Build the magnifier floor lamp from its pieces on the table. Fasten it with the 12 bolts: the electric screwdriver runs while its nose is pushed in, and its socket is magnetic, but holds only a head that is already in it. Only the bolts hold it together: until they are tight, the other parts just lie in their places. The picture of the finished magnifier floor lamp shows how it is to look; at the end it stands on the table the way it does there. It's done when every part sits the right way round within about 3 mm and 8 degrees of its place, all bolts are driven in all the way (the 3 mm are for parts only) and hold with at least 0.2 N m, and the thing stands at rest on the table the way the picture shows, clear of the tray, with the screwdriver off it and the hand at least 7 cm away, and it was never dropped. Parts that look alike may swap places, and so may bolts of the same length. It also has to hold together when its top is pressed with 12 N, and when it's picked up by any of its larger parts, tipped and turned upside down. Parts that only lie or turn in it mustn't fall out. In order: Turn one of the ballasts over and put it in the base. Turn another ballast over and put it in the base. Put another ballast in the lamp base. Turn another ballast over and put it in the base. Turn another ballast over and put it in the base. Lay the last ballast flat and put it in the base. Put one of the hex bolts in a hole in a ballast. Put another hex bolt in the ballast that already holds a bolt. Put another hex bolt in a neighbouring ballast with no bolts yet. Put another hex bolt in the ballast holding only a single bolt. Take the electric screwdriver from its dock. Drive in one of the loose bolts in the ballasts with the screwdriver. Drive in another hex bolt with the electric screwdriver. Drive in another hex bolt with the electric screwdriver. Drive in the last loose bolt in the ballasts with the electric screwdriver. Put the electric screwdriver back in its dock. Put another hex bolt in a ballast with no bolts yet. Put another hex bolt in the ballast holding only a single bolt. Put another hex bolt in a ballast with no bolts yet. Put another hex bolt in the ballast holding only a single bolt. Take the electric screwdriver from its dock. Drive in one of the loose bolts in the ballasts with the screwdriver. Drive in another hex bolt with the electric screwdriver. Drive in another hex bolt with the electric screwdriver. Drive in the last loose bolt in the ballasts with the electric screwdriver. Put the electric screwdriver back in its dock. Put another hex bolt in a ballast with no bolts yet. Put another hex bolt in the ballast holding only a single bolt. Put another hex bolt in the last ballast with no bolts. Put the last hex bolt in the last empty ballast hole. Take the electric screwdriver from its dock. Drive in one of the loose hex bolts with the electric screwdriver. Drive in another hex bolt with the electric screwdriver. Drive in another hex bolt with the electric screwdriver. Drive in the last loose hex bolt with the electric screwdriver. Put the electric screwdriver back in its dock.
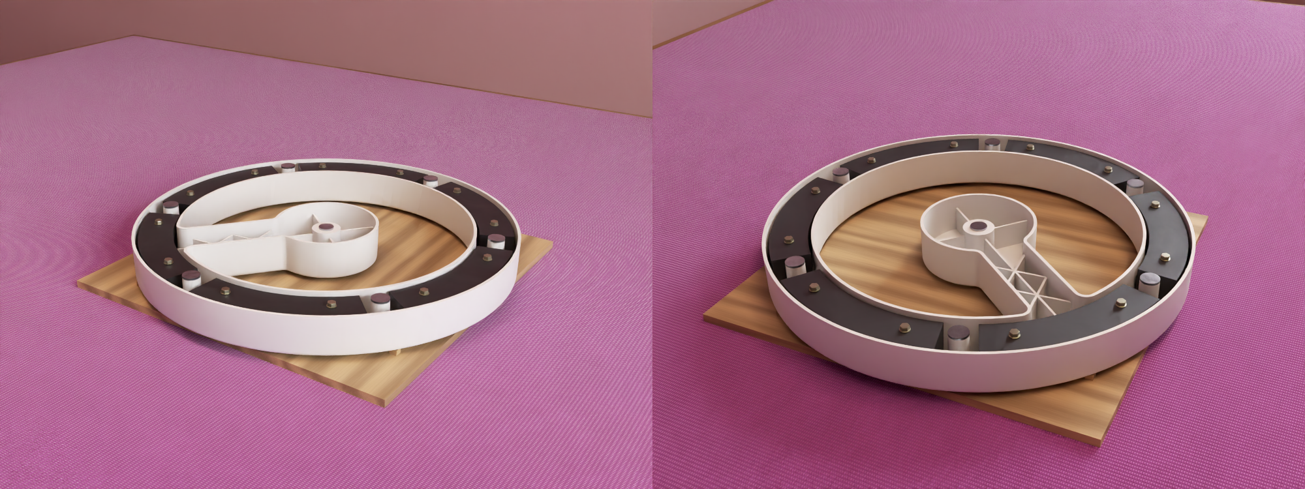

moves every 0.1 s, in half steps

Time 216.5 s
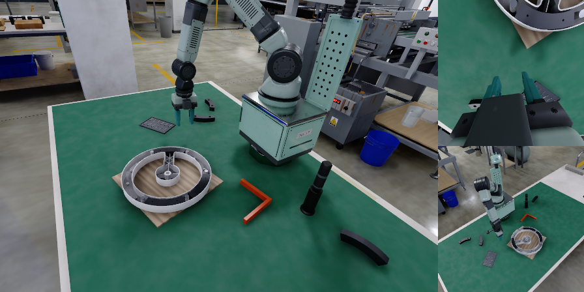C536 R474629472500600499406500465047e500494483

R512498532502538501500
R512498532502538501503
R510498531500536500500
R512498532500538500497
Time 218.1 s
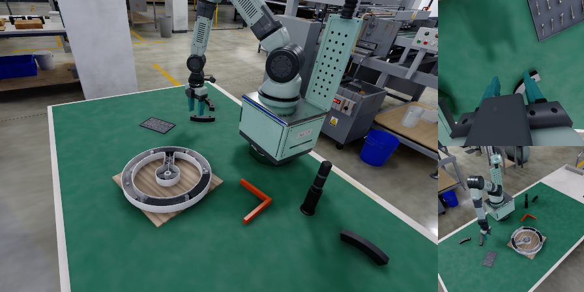C536 R484630499500600500427500569051e507493494

R512504532500538500500
R512506532500538500500
R512506532500538500500
R512506532500536500500
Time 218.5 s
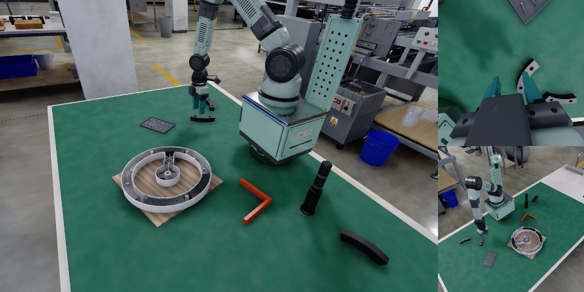C536 R487631506500600500449500586048e508494498

R512506532502536501500
R513506530502538501500
R513506530500538500504
R512506532500538500500
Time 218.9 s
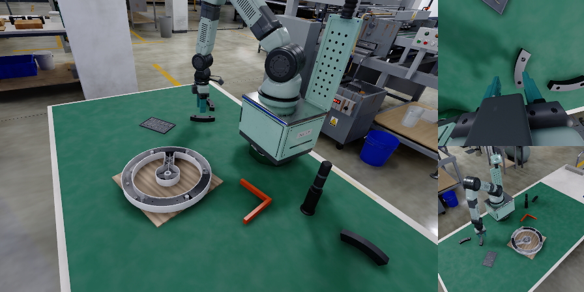C536 R490632513499600500475500597048e509495502

R511508529500532500500
R508508524500528500500
R507506515500520500500
R505504510501514498500
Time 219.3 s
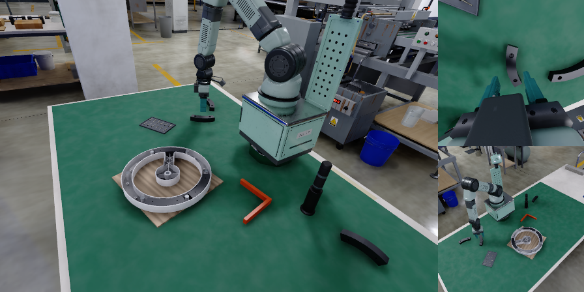C536 R492634518499600500496500600052e510496505

R502502505500508500500
R499500502500502500503
hold
R500500500500500500495
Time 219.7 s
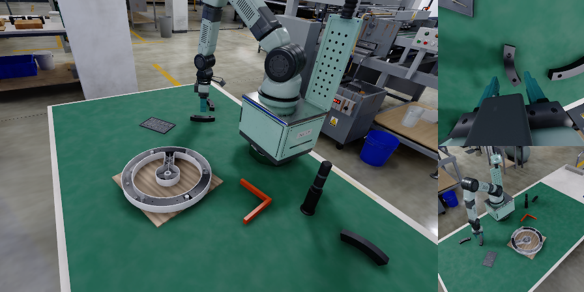C536 R492634519500600500499500600055e509497505

hold
hold
hold
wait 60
R500506500
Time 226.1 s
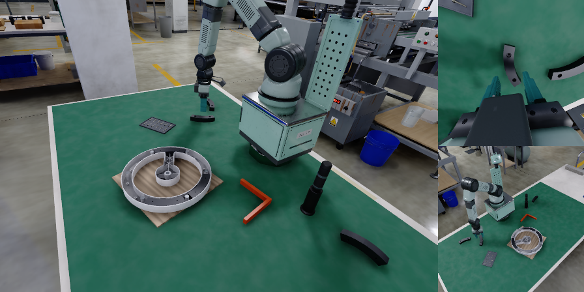C536 R492634519500600500499500600050e510497506

R498514499500498500496
R499530497
R499542497500498500497
R498546499
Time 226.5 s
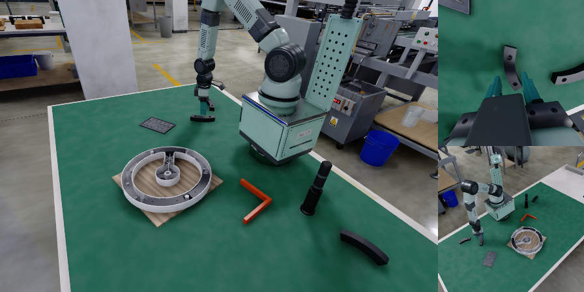C536 R492640518500600500498500600044e506502508

R498542499500498500500
R498530499
R498518499
R500508500
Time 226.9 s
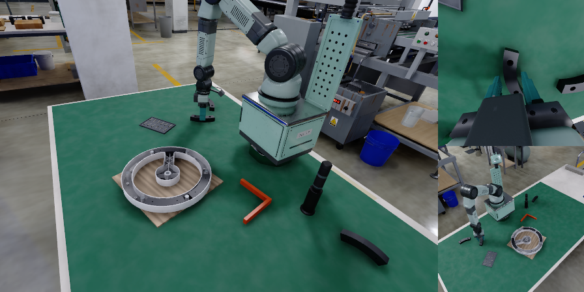C536 R491647518500600500497500600044e503508510

hold
hold
R500500500500500500460
R500500500500500500460
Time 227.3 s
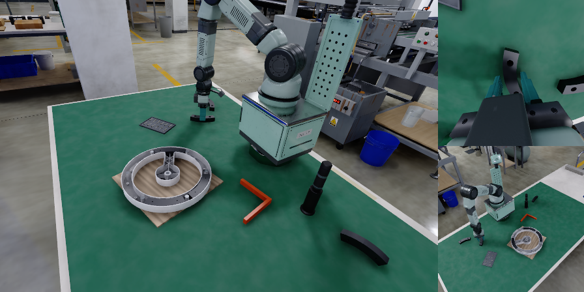C536 R491647518500600500497500600034e503508510

R500500500500500500460
hold
hold
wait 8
R500498500498500499500
